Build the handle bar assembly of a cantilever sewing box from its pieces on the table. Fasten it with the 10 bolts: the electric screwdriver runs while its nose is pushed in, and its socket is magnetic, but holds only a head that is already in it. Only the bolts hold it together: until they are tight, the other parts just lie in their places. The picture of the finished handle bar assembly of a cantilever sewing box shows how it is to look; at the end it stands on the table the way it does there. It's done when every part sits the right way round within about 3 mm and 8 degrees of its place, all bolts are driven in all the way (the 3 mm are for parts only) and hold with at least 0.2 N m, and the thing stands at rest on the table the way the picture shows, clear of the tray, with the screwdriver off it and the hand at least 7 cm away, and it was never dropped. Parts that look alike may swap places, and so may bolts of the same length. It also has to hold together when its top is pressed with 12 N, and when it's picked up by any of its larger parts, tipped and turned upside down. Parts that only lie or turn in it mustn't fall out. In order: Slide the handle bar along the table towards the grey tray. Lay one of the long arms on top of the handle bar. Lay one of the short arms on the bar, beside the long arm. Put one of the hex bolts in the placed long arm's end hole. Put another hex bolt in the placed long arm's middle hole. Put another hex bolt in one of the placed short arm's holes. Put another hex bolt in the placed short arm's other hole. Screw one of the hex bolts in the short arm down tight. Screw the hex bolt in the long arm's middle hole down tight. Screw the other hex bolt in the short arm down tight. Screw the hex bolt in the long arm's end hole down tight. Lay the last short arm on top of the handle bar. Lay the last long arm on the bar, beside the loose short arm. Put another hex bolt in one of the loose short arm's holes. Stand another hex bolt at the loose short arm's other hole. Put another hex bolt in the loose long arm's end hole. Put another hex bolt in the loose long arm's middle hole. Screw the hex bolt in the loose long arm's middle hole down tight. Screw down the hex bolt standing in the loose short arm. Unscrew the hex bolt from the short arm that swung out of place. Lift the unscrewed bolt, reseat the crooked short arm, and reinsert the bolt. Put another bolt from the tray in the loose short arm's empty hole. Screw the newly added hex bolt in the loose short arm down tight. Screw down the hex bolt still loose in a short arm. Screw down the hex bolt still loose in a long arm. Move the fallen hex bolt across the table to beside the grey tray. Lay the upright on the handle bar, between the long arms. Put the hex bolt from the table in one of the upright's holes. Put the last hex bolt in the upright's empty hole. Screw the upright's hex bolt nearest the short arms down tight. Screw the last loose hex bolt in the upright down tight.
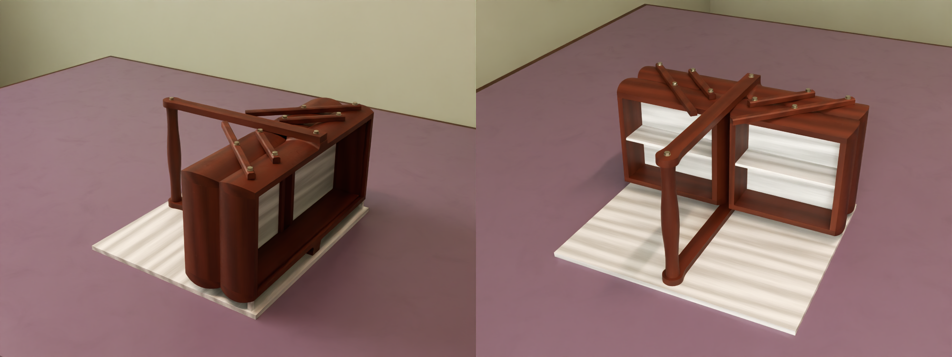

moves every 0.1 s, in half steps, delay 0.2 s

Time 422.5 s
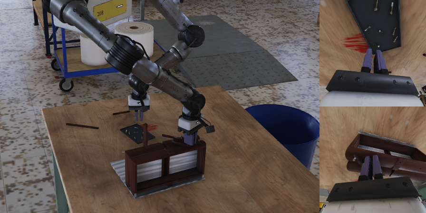C527 R536746654497600497438496422006e478648631 L485776757503600502401503489010e543688794

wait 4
R498502499
R497504500
R497504500
R498504499
R498506499
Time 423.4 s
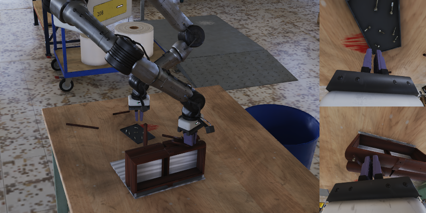C527 R535747654497600497438496422006e478648631 L484776757503600502401503489010e543688794

R500506500
R500506503500490500500
R502506504500464500500
R500506506500442500500
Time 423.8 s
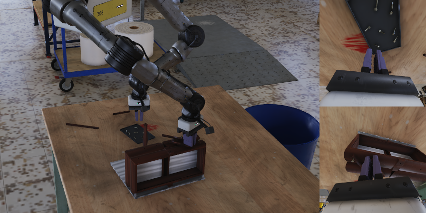C527 R536747654497600497438496421006e478648631 L485776757503600502401503489010e543688794

R499506507500434500500e506500505
R498506509500434500500
R496506507502434501500
R496504505502432501500
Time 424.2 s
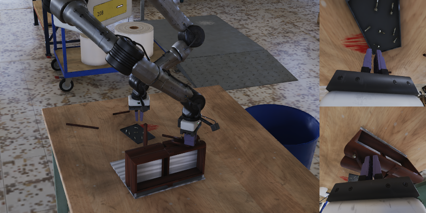C527 R537747654499600496481496402006e479648632 L485776757503600502401503489010e543688794

R496504505500432500500e503498503
R497504503500444500500
R496504502500470500500
R497504500500508500500
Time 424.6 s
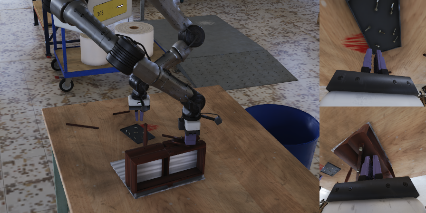C527 R537747654501600496524496403006e479648632 L485776757503600502401503489010e543688794

R500504497500558500500e500502500
R500504494502596501500
R498504493500610500500e497504497
R495504493500614500500
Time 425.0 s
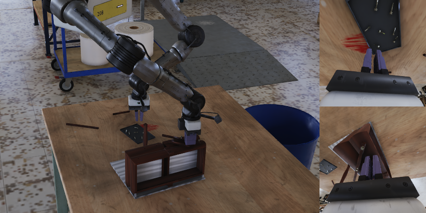C527 R537747654500600496503496400006e479648632 L484776757503600502401503489010e543688794

R494504495500614500500
R493504496500614500500e494502495
R491504495500612500500
R491504498500612500500
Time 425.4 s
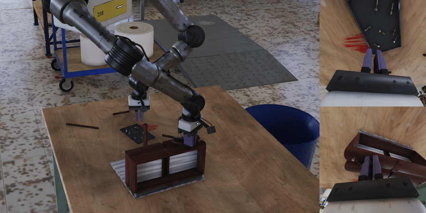C527 R535747654497600498427497431006e477649630 L485776757503600502401503489010e543688794

R491504498500614500500e494504498
R492504501500614503500
R493504502500614503500
R493504505500614500500e494506498
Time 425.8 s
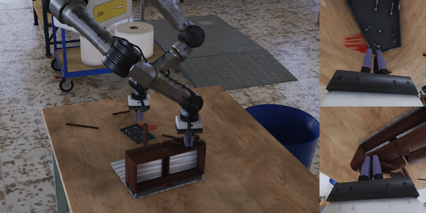C527 R534748655496600502402496518006e476649629 L485776757503600502401503489010e543688794

R493504505498614499500
R493506505500614500500
R496506505500614500500e493512499
R498506506500614500500
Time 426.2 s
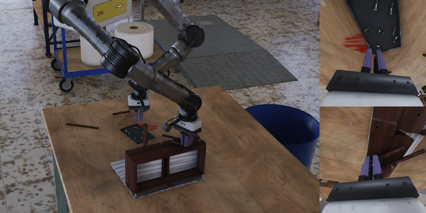C527 R534748657498600503440496580006e474651629 L485776757503600502401503489010e543688794

R499506507500614500500e497512503
R500506506500612500500
R502506507500614500500
R503506505500614500500e496514505
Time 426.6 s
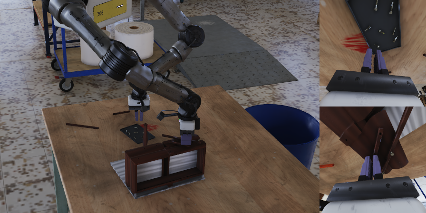C527 R535748658502600503530496595006e473653629 L484776757503600502401503489010e543688794

R505506504501614498500
R506506502501614498500
R507504501500614500500e498514506
R506504500500614500500
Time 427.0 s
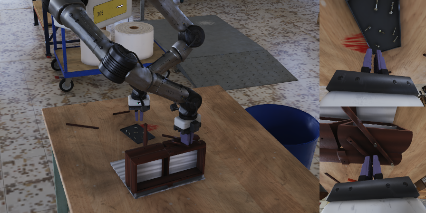C527 R537748658504600502586496550006e472656629 L485776757503600502401503489010e543688794

R507506498500614500500
R505506497500614500500e495516506
R504504495500614500500
R502504494498596499500
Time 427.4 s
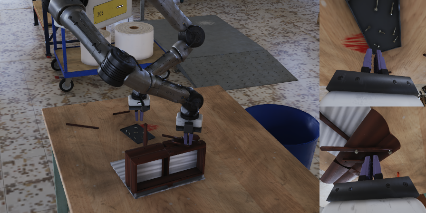C527 R538748656503600498591496459006e471659631 L485776757503600502401503489010e543688794

R498504496498554499500
R497504497
hold
hold
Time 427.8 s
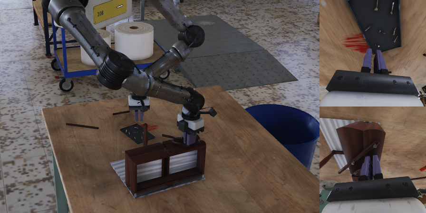C527 R538748655503600497565495424006e470661631 L485776757503600502401503489010e543688794

hold
R498504499
R498502499
R498500499
R498498499
R498496499
R498494499
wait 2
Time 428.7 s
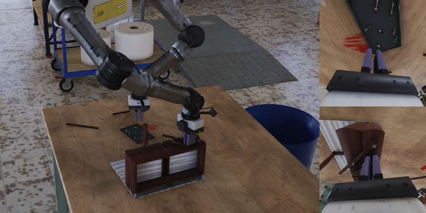C527 R538747655503600497564495424006e470661631 L485776757503600502401503489010e543688794

hold
hold
hold
hold
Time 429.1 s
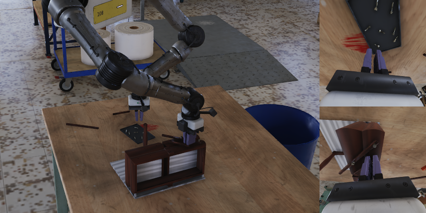C527 R538747655503600497564495424006e470661631 L485776757503600502401503489010e543688794

hold
hold
hold
hold
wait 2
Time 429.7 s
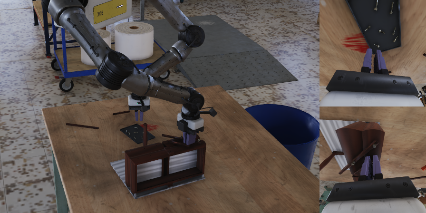C527 R538747655503600497564495424006e470661630 L484776757503600502401503489010e543688794

hold
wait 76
R500496500502500501515 L500500500500498500500
R500496500502500501509 L498502499500492500500
L497502495500484500500
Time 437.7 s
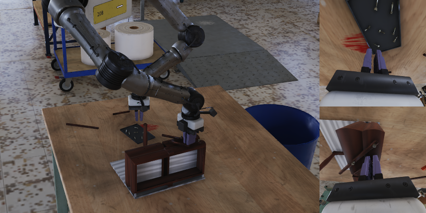C527 R538747655503600497564496424006e470661631 L484776757503600502401503488010e543688794

R500498500e506492500 L494504492500468500500
L492504488500452500500
R500504500 L488506487500444500500
L488506484500442500500
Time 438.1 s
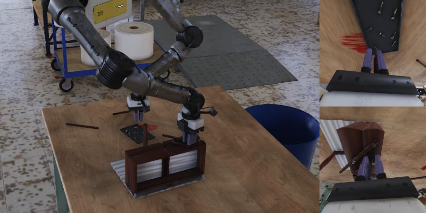C527 R538747655503600497564496424015e470660630 L483777755502600503406503466010e540690797

L486506482500440500500
R500498500500498500500 L485506481500438500500
R500490500500490500500 L486508482500440500500
R500480500500480500500 L486508482500440500500
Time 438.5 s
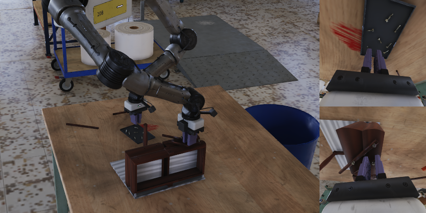C527 R538747655502600497566496425015e470660631 L479778750501600504435503424010e532696802

R501472498498474499500 L486506482500444500500
R500472497500472500500 L488506484500450500500
R498480499499478502500 L489504488500458500500
R500486500500488500500 L492502491500468500500
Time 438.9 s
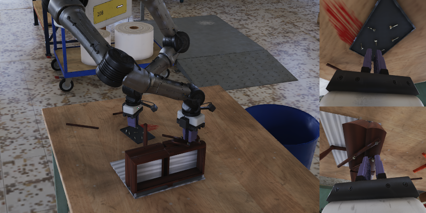C527 R538741655503600498579496438015e470657628 L476780746499600504470503405010e525700804

R500494503500494500500 L497502495498478499500
R500498500 L497502497498486499500
hold
hold
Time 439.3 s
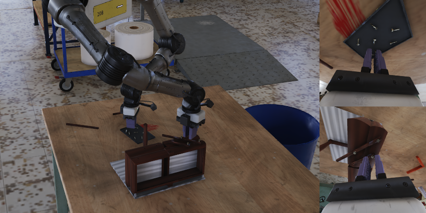C527 R538740655503600497581496442015e470656628 L475780745499600503485503401010e521702806

hold
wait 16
L500502500502500501500
L500504500502500507500
L500506500504502517500
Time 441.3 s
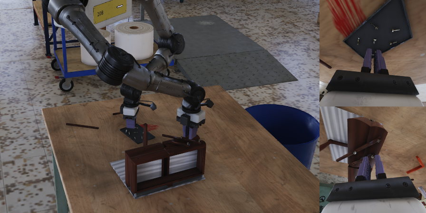C527 R538740655503600497581496441015e470656628 L475780745499600504484503401010e521702806

L502510501506504532500
L504516501508504545500
L506518500508504539500
L501516498505502528500
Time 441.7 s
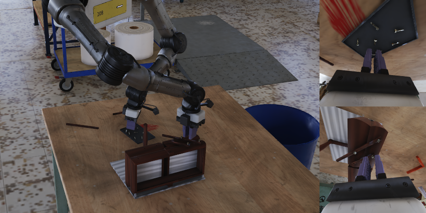C527 R538740655503600497581496441015e470656628 L476782746477597508481504402010e525700804

L497512497502500515500
L500510500500500506500
hold
L500504500
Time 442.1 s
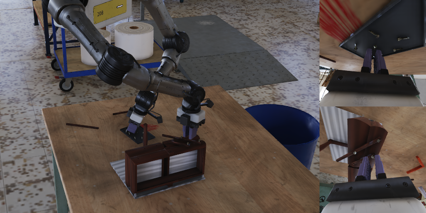C527 R538740655503600497581496441015e470656628 L476785745464593511480504402010e526699802

hold
L500504500500500500497
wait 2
L500504500500500500506
L499504502502500501506
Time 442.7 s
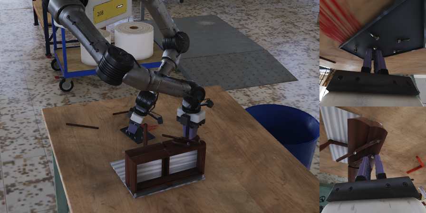C527 R538740655503600497581496441015e470656628 L476785745464593510480503402004e526699802

L500504503502500501506
hold
L500504503501500498500
hold
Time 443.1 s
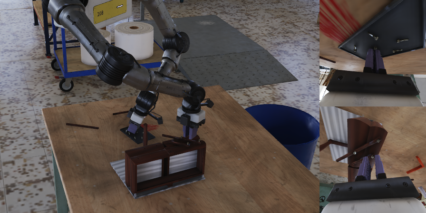C527 R538740655503600497581496441015e470656628 L476785745464592511480504402003e526699802

hold
L500504503500500500506
hold
hold
hold
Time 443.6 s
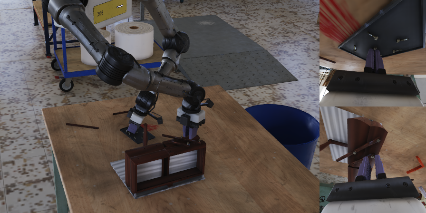C527 R538740655503600497581496441015e470656628 L476785745464593511480503402002e526700802

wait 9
R500500503500496500505
R499500504500488500500
R495502509502472501500
R490504515502456501500e506492500
R487506518500446500500
R487504518499440502500
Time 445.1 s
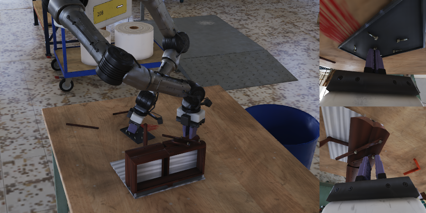C527 R538741657503600498589497454020e471655628 L476785745464593511480503402002e526700802

R488504519500438503500
R491504519500436503500
R490504518502436501500e509490502
R488504519502436501500
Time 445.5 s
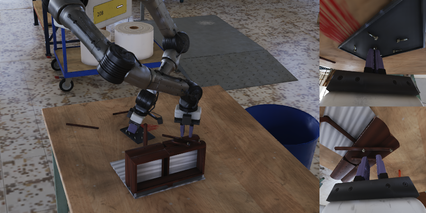C527 R536742662502600499600498504020e472655628 L476785745464593511480503402002e526700802

R487504521502438501500
R487504521502438501500
R488502519502436501500e510490504
R488502519502436501500
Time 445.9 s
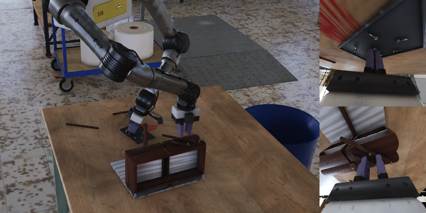C527 R533743667502600501587498550020e473653629 L476785745464593511480503402002e526700802

R488502519502438501500
R486504519502438501500
R488504519502438501500e510492506
R490502520502436501500
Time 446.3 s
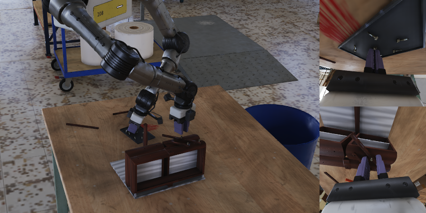C527 R530743672500600503554498584020e475652630 L476785745464593511480503402002e526700802

R490502520502436501500
R488504519502438501500
R487506518503438500500e510490506
R488504519503436500500
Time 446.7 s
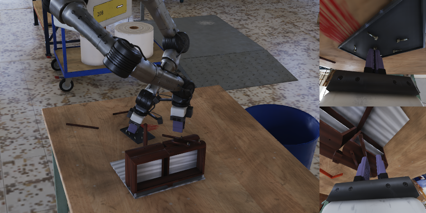C527 R527744677498600503509497600020e477650631 L476785745464593511480503402002e526700802

R488502519502436501500
R488502519502438501500
R488502519503438500500 L500492503
R487502521503436500500e513488509 L500474503
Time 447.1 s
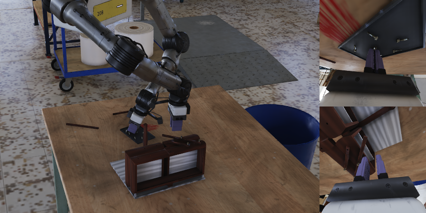C527 R524744681496600503462496592020e479648633 L476785745464593511480503402002e526699802

R487504521500436500500 L507460492497504492500
R490504520501438498500 L519460479490512478500
R488504519503438500500e503504505 L526466467484520464500
R488504519502438501500e499512504 L533472457480526453500
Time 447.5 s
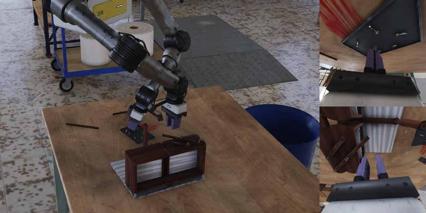C527 R520745686495600502424495564020e482647635 L478778743472596509476502403002e529697803

R489504522502438501500 L538472451477528448500
R489504522501436498500 L539472449474526448500
R488504519501436498500e499510504 L541470448473526446500
R488504519501438498500 L536470447470524447500
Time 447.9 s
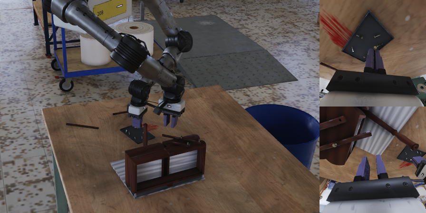C527 R517746689494600501404494528020e483648636 L484773735504600497459498409002e530697798

R486504519501438498500e505506507 L535470445468524448500
R489504522501436498500e499512504 L536468447466522448500
R488504519500438500500 L538464445463522448500
R488504516500442500500 L535462443460522449500
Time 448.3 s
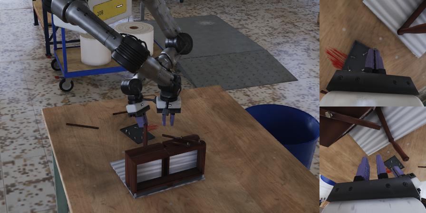C527 R514747693496600499402496480020e483650637 L492767724538588471442498418002e530698792

R492502515501450498500e505502507 L536466444463520454500
R494502513501460498500e493514499 L536472447469516465500
R495502509500472500500e491516498 L535482454482510478500
R498502506500482500500 L532492461492504491500
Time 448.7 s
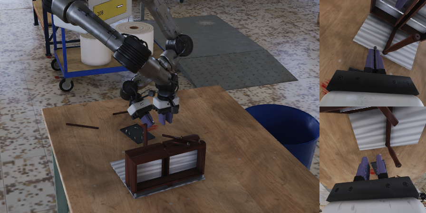C527 R512747696497600498420496440020e483651638 L502760710559555441429499429002e530697787

R499502504500490500500 L528496471
R499500502 L516498482
L508500491500500500500
L504500495
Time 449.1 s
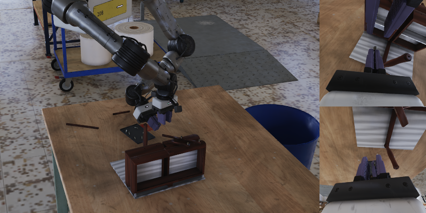C527 R512748697497600498426496433020e483652639 L507759704560550438428500431002e532696784

hold
hold
hold
hold
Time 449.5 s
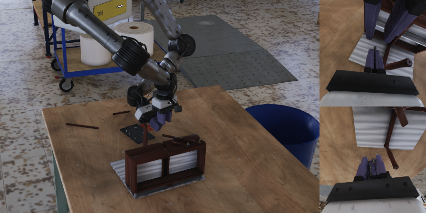C527 R512748697497600498426496433020e483652638 L508759703560550438428500431002e532696784

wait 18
R497508503
R496518505
R496522507
R498522506
R496518505
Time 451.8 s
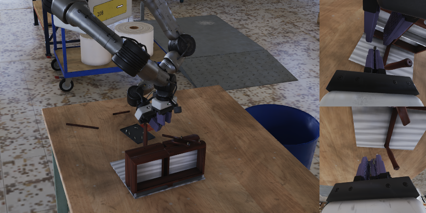C527 R511750697497600498426496433020e483654640 L508759703560550438428500431002e532696784

R495512503
hold
hold
R500500500500500500480
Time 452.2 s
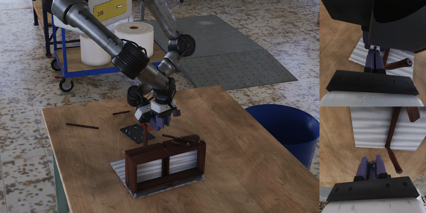C527 R510754698497600498426496433020e483656641 L507759703560550438428500431002e532696784

hold
hold
hold
hold
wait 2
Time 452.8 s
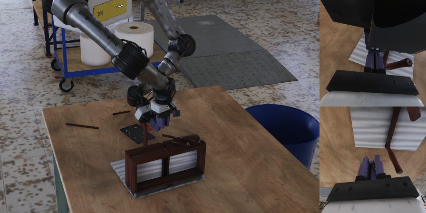C527 R510754698497600498426496433006e483656641 L508759703560550438428500431002e532696784

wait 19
L500500500500500500515
L500500500500500500512
hold
hold
hold
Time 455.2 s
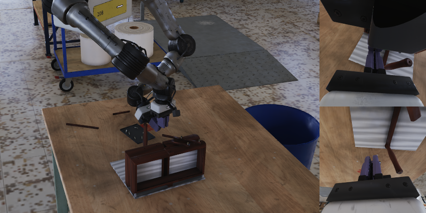C527 R510754698497600498426496433006e482656641 L508759703560550438428500431013e532696784

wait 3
L496500505
L484502518
L470500535e492506515
L452496551500502500500
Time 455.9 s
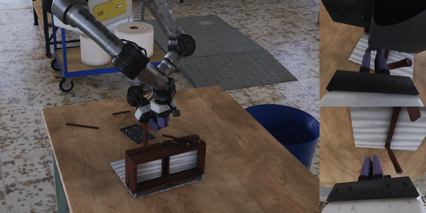C527 R510753698497600498426496433006e483656641 L506759705560550438428500431014e532697785

L451484550498504499540
R500496500 L469458520495508496500
R502484491 L490430481494512495500
R507452474 L506414457492514493500e540472479
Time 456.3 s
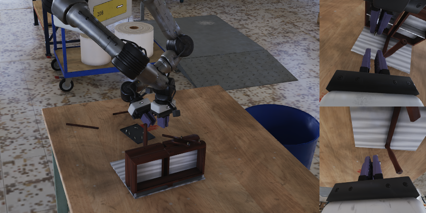C527 R510754699497600498426496433006e483656641 L498756714559549436426500432014e531697789

R510428458500498500500 L510410453491516495500
R512428447502492501500 L508412451491516495500
R515446438502486501500 L509420457492516493500
R515474425500476500500 L508434464494514495500e531470477
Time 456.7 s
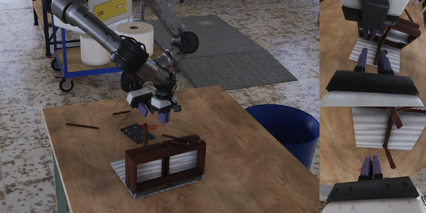C527 R512741690497600498428496431006e481646633 L499735704552543426419499442042e539691785

R516496418500466500500e468484464 L507450474494510498500
R516508418500464500500e464500465 L503466481496506499500
R512512426500466500500 L501480490497502497500
R512508438500472500500 L500492494
